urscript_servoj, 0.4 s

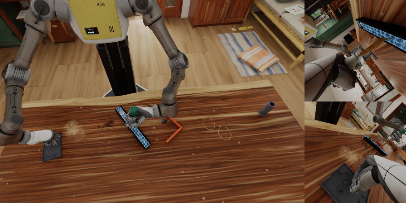R joints 29 43 -25 84 83 -88 -89, 593 -330 24, 12 -3 -99, -34 94 -7, 0, tips 19 45 123, 19 56 124, 7 47 72, -11 45 64. L joints 20 33 -15 100 114 -61 -158, 623 98 186, 69 -72 -4, 72 69 3, 0, tips 22 -63 116, 21 -40 74, 6 -39 74, -10 -35 68. Torso joints 764. Base. Camera 954 203 869, -56 4 -83, 11 99 -2
servoj([0.5117, 0.7506, -0.4346, 1.4673, 1.4519, -1.5434, -1.5511]) # right
rq_move(255) # right
set_thumb([0.019, 0.045, 0.123]) # right
set_index([0.019, 0.056, 0.124]) # right
set_middle([0.007, 0.047, 0.072]) # right
set_ring([-0.011, 0.045, 0.064]) # right
servoj([0.3412, 0.5680, -0.2565, 1.7466, 1.9897, -1.0670, -2.7517]) # left
rq_move(255) # left
set_thumb([0.022, -0.063, 0.116]) # left
set_index([0.021, -0.040, 0.074]) # left
set_middle([0.006, -0.039, 0.074]) # left
set_ring([-0.010, -0.035, 0.068]) # left
set_torso([0.764])
set_base([0.000, 0.000, 0.0000])

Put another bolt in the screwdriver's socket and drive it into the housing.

servoj([0.3802, 0.7659, -0.3702, 1.6748, 1.4256, -1.4186, -1.5603]) # right
set_thumb([0.019, 0.049, 0.121]) # right
set_index([0.021, 0.053, 0.122]) # right
set_ring([-0.010, 0.044, 0.065]) # right
servoj([0.3431, 0.5711, -0.2596, 1.7495, 1.9859, -1.0642, -2.7423]) # left
set_thumb([0.024, -0.071, 0.111]) # left
set_index([0.022, -0.047, 0.060]) # left
set_middle([0.006, -0.050, 0.064]) # left
set_ring([-0.010, -0.044, 0.058]) # left
